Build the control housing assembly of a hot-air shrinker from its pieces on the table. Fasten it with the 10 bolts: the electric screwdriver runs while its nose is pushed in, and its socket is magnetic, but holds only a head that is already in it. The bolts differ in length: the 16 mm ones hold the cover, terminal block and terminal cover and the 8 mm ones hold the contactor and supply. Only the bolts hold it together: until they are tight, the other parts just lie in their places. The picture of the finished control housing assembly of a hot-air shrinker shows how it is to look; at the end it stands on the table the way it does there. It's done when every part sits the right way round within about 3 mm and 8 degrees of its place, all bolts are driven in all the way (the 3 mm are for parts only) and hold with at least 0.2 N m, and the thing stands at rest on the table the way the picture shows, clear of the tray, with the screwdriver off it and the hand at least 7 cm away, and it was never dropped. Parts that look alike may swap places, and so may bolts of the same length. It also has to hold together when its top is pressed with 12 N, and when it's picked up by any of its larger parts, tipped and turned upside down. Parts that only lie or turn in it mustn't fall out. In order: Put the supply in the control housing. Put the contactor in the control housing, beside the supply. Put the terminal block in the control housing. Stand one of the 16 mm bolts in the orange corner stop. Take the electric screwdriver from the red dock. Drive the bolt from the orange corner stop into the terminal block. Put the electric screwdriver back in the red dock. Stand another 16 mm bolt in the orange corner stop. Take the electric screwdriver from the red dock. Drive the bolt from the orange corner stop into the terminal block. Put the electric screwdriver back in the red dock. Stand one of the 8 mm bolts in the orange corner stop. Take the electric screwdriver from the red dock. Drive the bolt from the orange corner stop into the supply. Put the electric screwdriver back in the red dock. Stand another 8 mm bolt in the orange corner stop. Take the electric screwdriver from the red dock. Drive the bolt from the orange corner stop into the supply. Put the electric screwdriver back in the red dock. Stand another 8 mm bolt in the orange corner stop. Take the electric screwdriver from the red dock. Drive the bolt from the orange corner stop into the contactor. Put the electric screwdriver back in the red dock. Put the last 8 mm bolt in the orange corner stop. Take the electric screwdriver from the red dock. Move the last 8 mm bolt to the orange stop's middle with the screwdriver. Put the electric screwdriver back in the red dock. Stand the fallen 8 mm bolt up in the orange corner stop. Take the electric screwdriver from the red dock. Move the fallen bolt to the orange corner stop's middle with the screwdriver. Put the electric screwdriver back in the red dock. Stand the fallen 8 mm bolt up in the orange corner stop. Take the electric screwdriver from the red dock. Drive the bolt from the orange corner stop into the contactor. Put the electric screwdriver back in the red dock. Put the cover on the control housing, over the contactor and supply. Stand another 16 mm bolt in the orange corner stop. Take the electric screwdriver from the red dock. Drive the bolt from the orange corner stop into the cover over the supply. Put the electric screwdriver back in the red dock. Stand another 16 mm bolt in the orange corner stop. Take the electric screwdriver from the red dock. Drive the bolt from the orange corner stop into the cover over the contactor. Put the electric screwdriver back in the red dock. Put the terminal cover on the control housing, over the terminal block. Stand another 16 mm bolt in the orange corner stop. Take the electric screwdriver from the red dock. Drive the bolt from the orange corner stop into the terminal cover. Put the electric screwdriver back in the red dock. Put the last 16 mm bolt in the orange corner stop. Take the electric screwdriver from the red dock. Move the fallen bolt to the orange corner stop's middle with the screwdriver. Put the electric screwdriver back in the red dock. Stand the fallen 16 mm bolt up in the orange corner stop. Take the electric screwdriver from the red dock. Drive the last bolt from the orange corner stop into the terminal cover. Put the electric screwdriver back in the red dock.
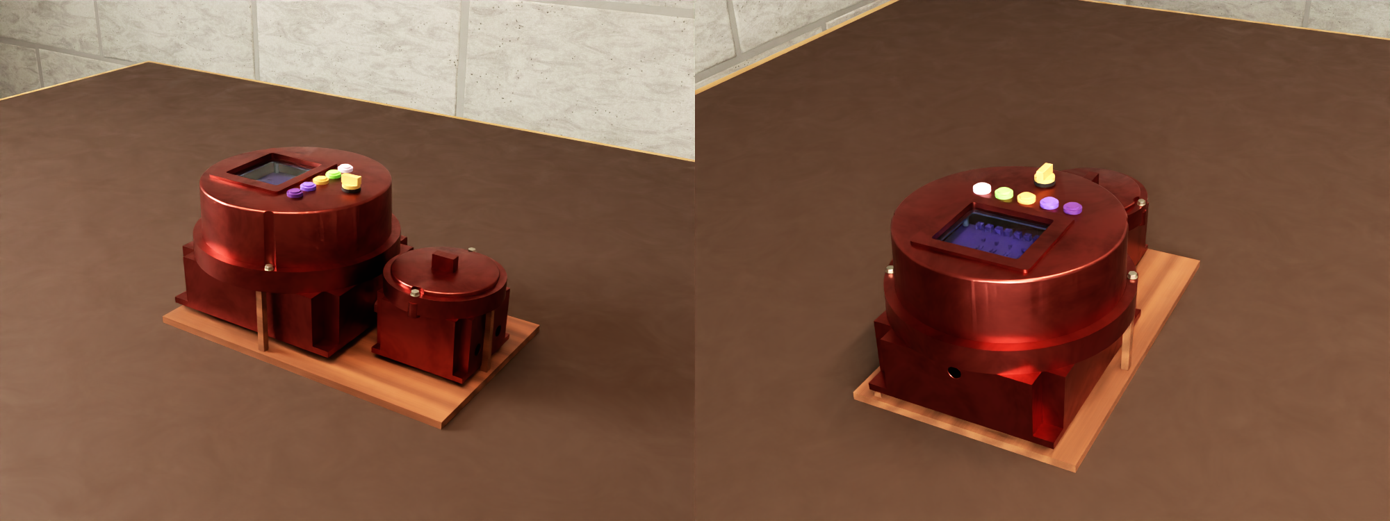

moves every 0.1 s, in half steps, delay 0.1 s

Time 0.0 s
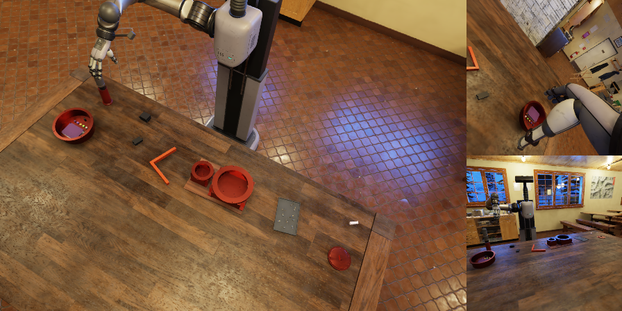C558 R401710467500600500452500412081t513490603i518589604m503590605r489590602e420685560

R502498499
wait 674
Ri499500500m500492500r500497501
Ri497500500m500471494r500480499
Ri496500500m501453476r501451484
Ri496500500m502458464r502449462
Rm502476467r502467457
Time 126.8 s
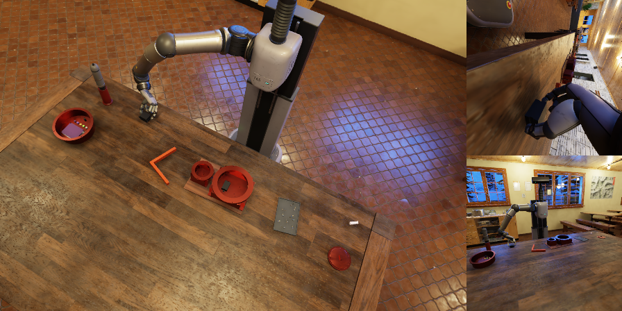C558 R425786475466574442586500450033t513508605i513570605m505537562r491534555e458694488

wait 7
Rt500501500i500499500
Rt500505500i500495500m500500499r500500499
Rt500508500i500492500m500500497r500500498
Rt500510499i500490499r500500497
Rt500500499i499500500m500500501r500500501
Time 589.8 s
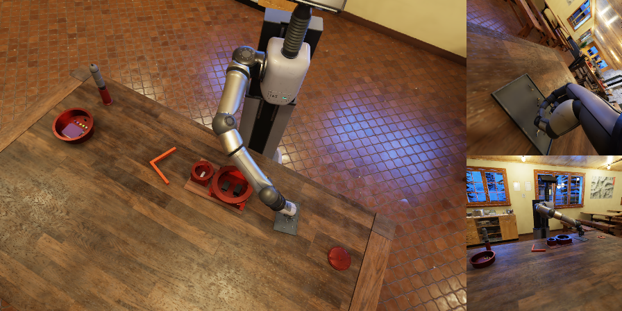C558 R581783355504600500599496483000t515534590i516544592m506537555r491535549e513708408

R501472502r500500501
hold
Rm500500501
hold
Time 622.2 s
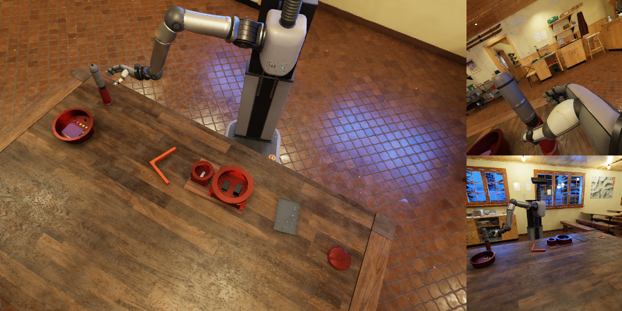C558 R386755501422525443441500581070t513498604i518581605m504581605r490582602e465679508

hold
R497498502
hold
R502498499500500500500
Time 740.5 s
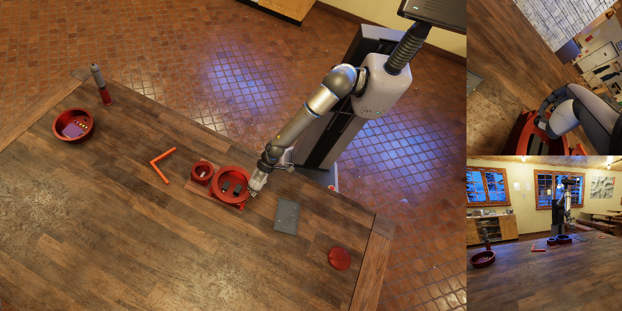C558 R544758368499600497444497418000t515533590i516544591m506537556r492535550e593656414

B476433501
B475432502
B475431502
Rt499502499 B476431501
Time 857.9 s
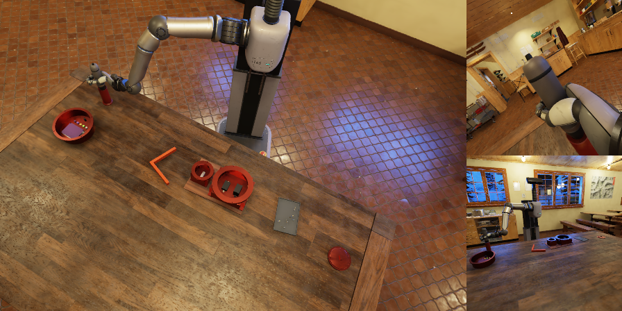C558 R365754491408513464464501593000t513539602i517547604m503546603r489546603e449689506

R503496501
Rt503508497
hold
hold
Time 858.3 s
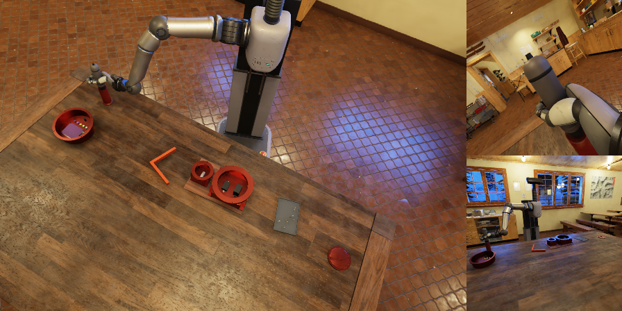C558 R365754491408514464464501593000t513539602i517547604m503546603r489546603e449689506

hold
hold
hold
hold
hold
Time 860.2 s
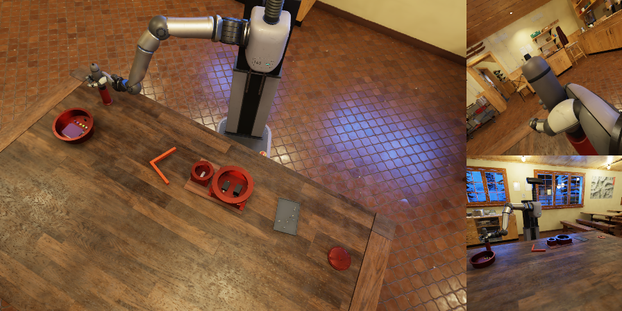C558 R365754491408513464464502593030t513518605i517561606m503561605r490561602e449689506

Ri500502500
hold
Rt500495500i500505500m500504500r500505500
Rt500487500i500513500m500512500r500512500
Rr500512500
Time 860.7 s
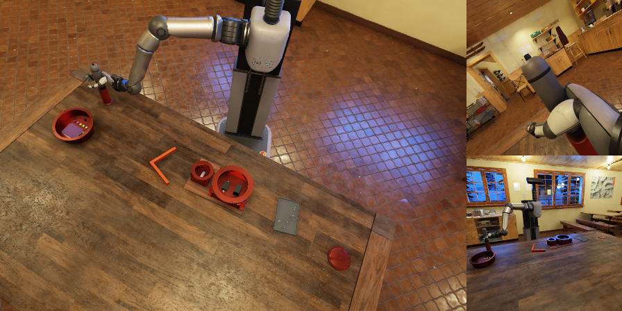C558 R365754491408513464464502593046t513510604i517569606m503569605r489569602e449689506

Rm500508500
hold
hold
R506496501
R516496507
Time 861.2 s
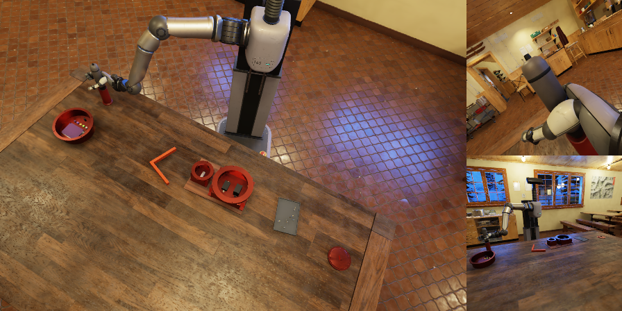C558 R365754491408513464464502593070t513498604i517580606m503580605r489581602e449689506

R532496513
R554496523
R572496528
R582496534
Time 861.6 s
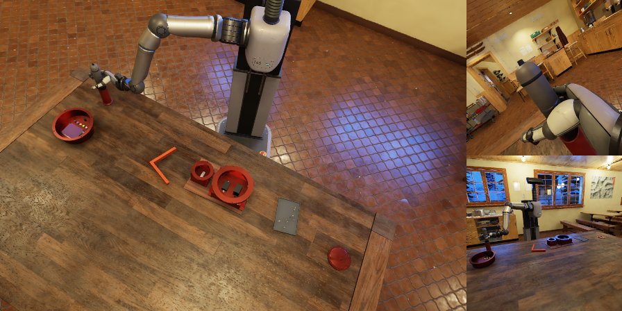C558 R370754493408513464463502593070t513498604i517580606m503580605r489581602e449686506

R581498532
R566498527
R547498518
R525498510
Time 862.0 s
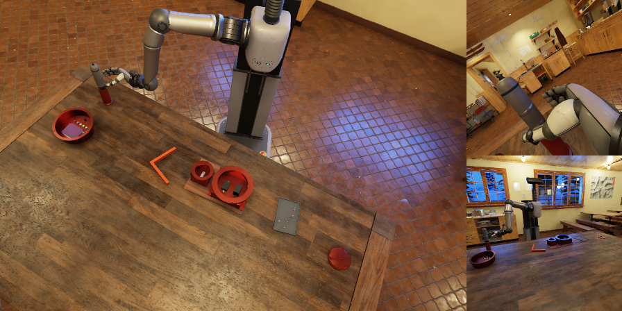C558 R384754498408513463463502593070t513498604i517580606m503580605r489581602e451680504

hold
R504498500
hold
hold
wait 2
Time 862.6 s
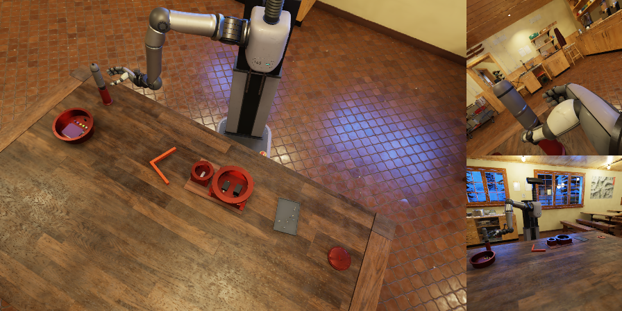C558 R387753499408513464464502593070t513498604i517580606m503580605r489581602e451679504

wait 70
B501502500
B503507500
B505514500
B507521500
B509528500
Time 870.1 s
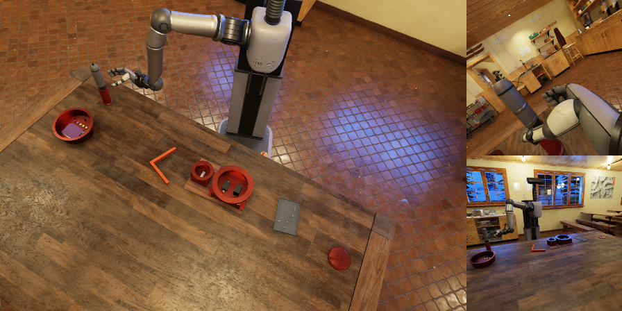C558 R388754499408513464464502593070t513498604i517580606m503580605r489581602e454679503

B512534499
B514539499
B516544500
B518549500
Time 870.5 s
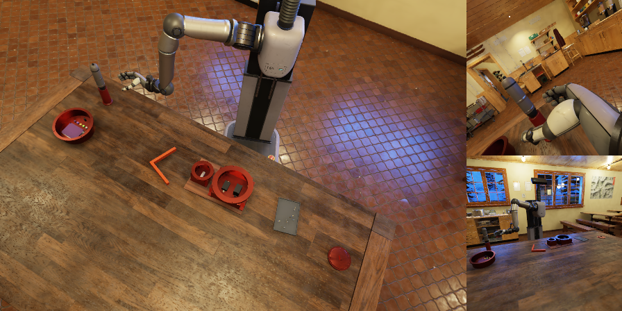C558 R403753492408513464464502593070t513498604i517580606m503580605r489581602e467679496

B519554499
B520558499
B521561500
B523564500
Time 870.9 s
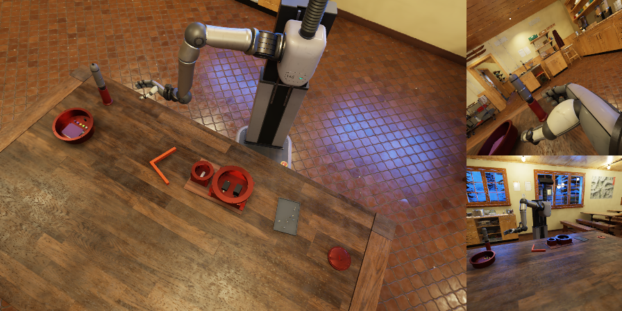C558 R425754480408513464464502593070t513498604i517580606m503580605r489581602e489679485

B524566499
B524567499
B524568499
B524568499
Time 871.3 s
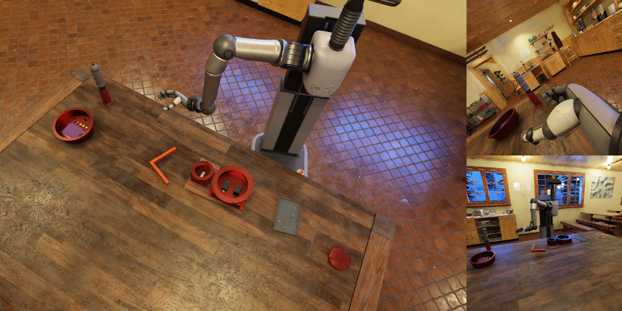C558 R452753466408513464464501593070t513498604i517580606m503580605r489581602e516679471

B524567499
B523566500
B522564500
B522561499
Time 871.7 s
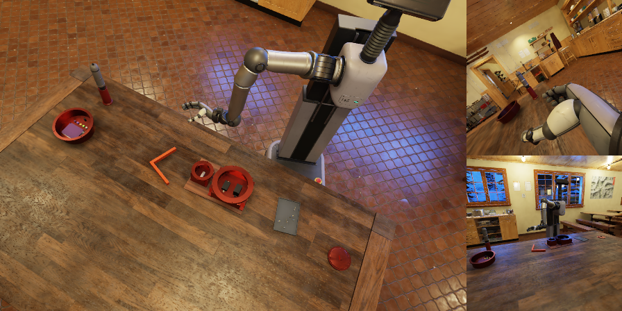C558 R479753452407513464464501593070t513498604i517580606m503580605r489581602e543679457

B521558499
B519554499
B517550500
B516545500
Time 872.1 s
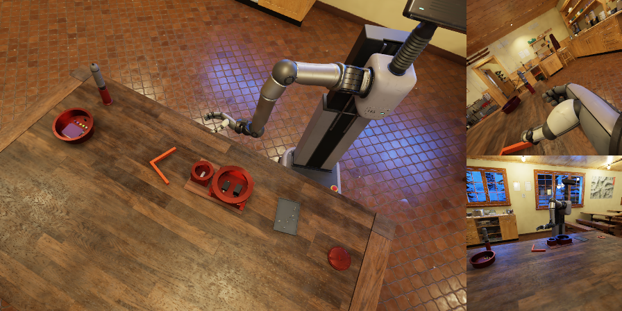C558 R503753440407513465464501593070t513498604i517580606m503580605r489581602e567679445

B514540499
B512534499
B510528500
B508521500
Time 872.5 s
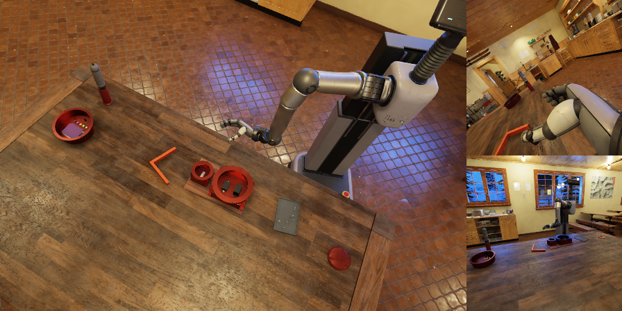C558 R520753432407513465465501594070t513498604i517580606m503580605r489581602e584679436

B505514500
B503508500
hold
hold
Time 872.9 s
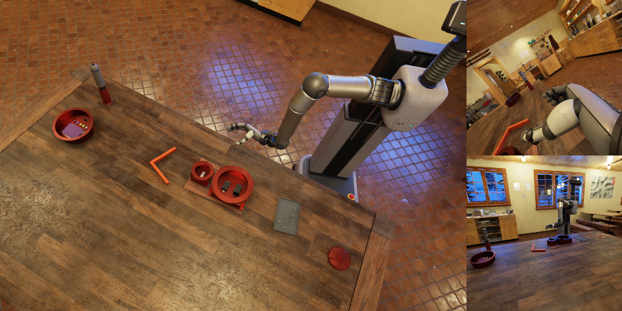C558 R526753428407513465465501594070t513498604i517580606m503580605r489581602e590679432

hold
hold
hold
hold
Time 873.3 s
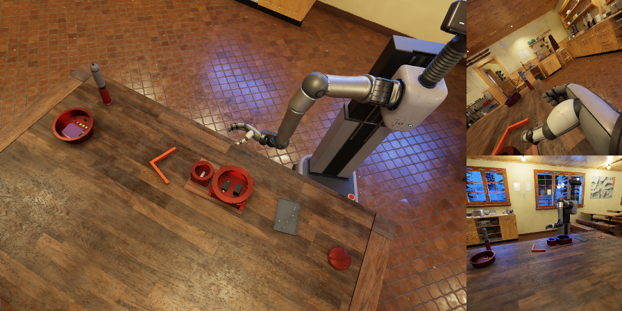C558 R526754428407513465465502593070t513498604i517580606m503580605r489581602e590679432

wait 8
Ri500501500m500498500
Rt500498500i499503500m500484497r500490500
Rt500495500i497506499m501467484r500471492
Rt500493499i496507498m502461465r502454469
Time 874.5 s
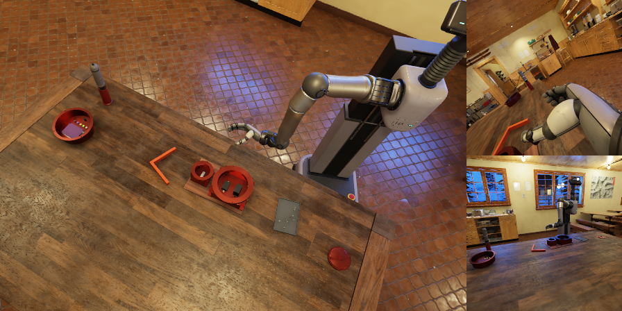C558 R526753428407513465465502593069t513497604i517582606m503576605r489579602e590679432

Rt500494499m502473462r502465460
Ri498503499r502483464
Rr501497481
hold
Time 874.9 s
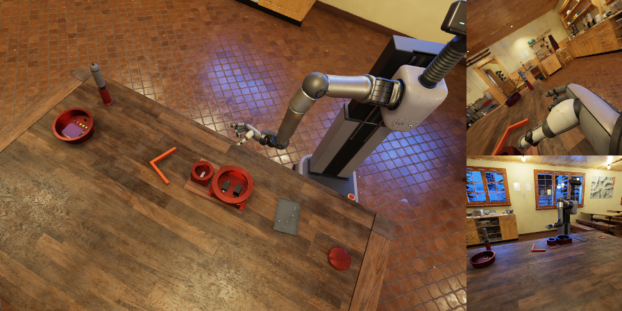C558 R526753428407513465465502593060t513490603i513589604m505537566r491534564e590679432

Rm500500499r500500497
hold
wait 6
R503498498502498499500t500507501i500490499
R508500495504496500500t500510499i500483491
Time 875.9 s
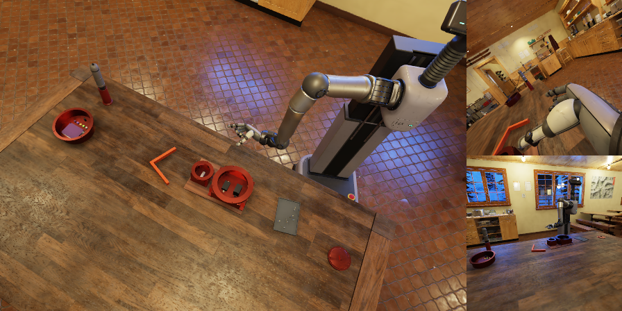C558 R526753428407513465465502593061t513490603i513589604m505537563r492534556e590679432

R515504486510490501500t500512494i500484488
R522506479514484500500t500512488i500489489
R527508471521478499500t500511488i501490495
R532508464525474499500t501512492i501490498
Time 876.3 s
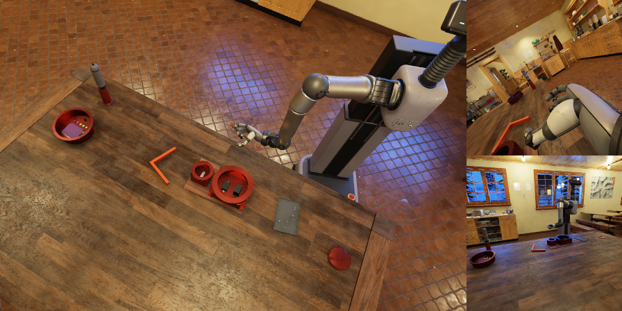C558 R528754426409515460460497591037t513504599i513570593m505537563r492534556e591679431

R536510459528472499500t501511496i501489499
R537510458529470498500t501510499i501489500
R537510458529470498500t501510499i501495500
R537510458531468500500i501495500
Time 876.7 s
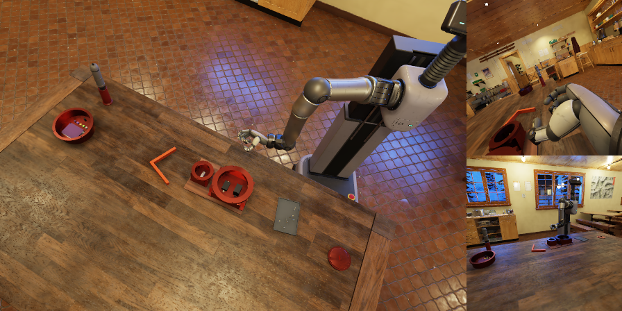C558 R534757419417524449445483582017t514517591i514557592m505537563r492534556e592680427

R539512460531468500500t500506500
R539512460531468500500t500501500
R539512457529470498500t500502498i501492497m500500498r500500498
R540512454529470498500t501509495i502487493m500500497
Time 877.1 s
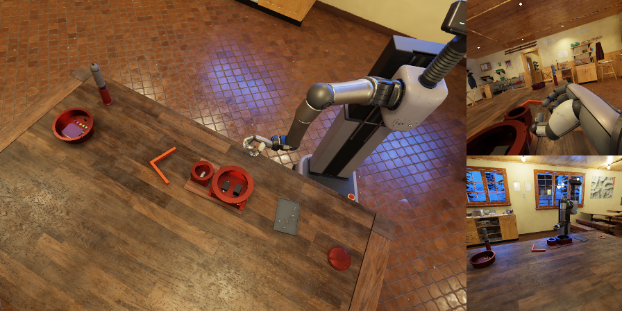C558 R541759411428535440430470565007t514525591i515552592m505537563r492534556e594680421

R539512452529470498500t502514493i503485491r500500497
R537512453529470498500t500499502i499506503m500500501r500500501
R536512456529470498500t500496503
R536510456529468498500
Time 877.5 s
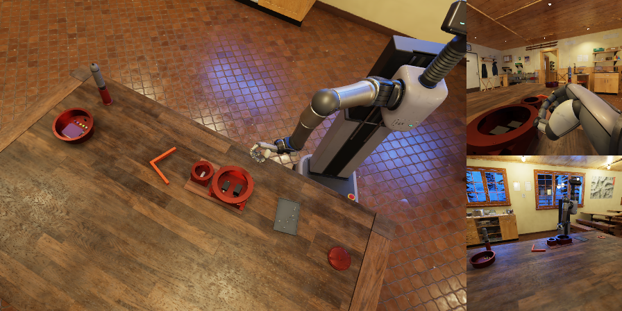C558 R548762402441548435420461544000t515532587i517542587m505537560r492534553e597680414

R536510456529468498500m500500501
R536512456531470500500t500499501
R536512456531470500500
R538512455529470498500
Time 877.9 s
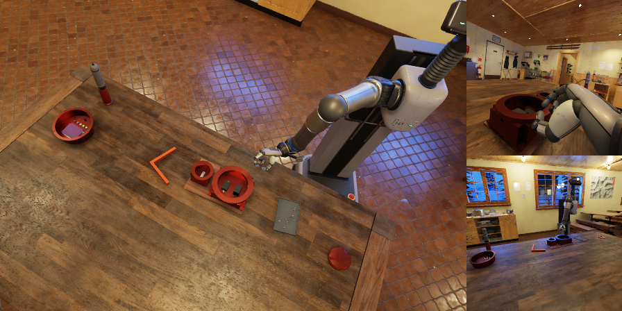C558 R554765394454561435413456520004t515527590i515552592m505537562r492534555e602679407

R538510455529470498500
R538510455529470498500
R538510455531468500500
R539512457529468498500
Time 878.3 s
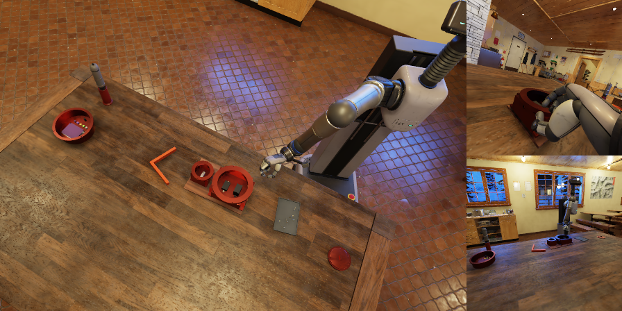C558 R561768386467573440411455495005t515527591i515552592m505537562r492534555e607677401

R539512457529470498500
R538512455529470498500
R540510454531470500500
R539510452531470500500
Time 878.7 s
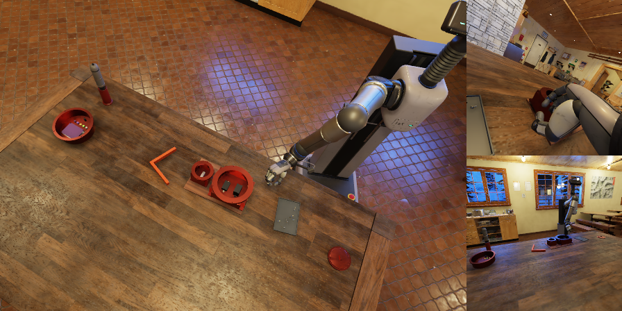C558 R568770379478584449414460470005t515527591i515552592m505537562r492534555e614675395

R539512452531468497500
R540512451531468497500
R540512451529470498500
R540512451529470498500
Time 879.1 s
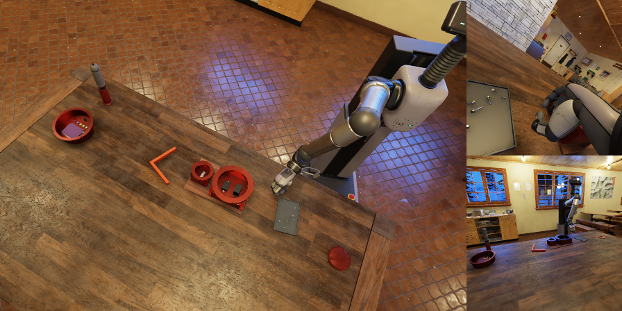C558 R575773370488592463421469447005t515527591i515552592m505537562r492534555e622672390

R540512451529470498500
R540510451529470498500
R539510452529470498500
R538510455528470499500
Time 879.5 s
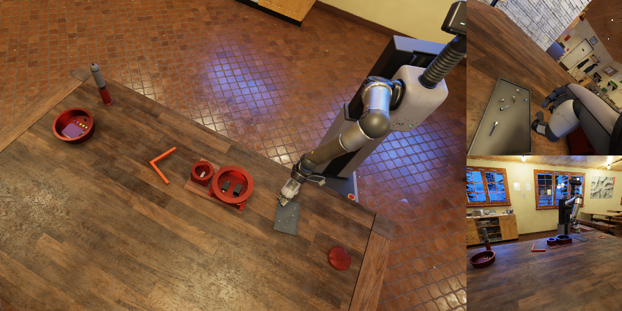C558 R582776362495598479432481429005t515527591i515552592m505537562r492534555e628671388

R534514460526474500500
R526520470519480500500
R517528482512488500500
R509534492506494499500
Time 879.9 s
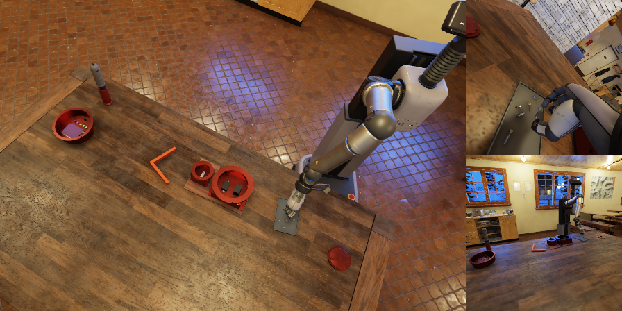C558 R587779355498600495445494417005t515527591i515552592m505537562r492534555e631671386

R504532500
hold
hold
hold
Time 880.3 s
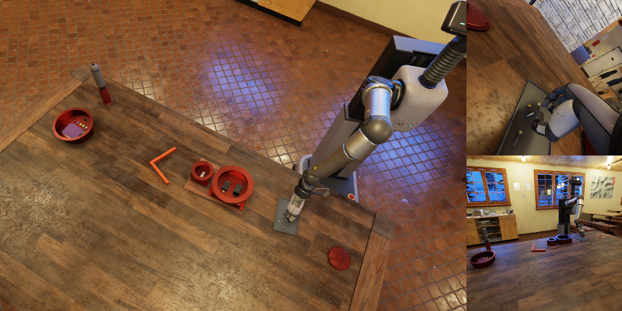C558 R588784354499600498447497415005t515527591i515552592m505537562r492534555e630675385

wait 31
R502500499
R507500496498504501500
R511500491500508500500
R514500489500512500500
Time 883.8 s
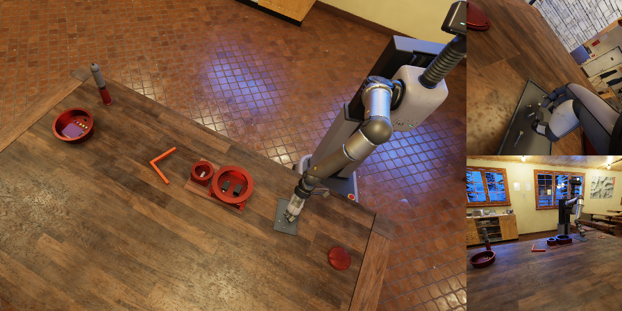C558 R589785353499600497447497415005t515527591i515552592m505537562r492534555e631675385

R513502490500512500500
R508502495
R505500497
hold
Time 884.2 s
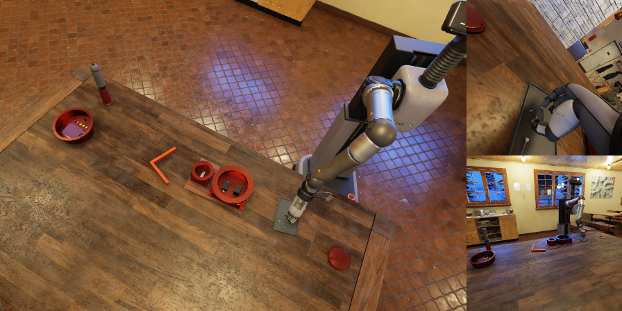C558 R590785351499600497441497419005t515527591i515552592m505537562r492534555e634676383

hold
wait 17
R503502501
R503506498
R505510497501498502500
